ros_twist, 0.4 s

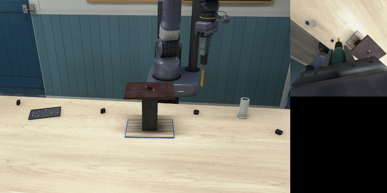R 422 167 345, 0 0 -100, 86 -51 0, 35. Base. Camera 1507 50 649, -90 -11 -43, -11 99 -1

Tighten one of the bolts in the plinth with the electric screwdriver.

twist: {linear: {x: 0.083, y: -0.203, z: 0.054}, angular: {x: 0.01, y: -0.01, z: 0.00}}
gripper: {position: 0.000}
cmd_vel: {linear: {x: 0.000, y: 0.000}, angular: {z: 0.000}}
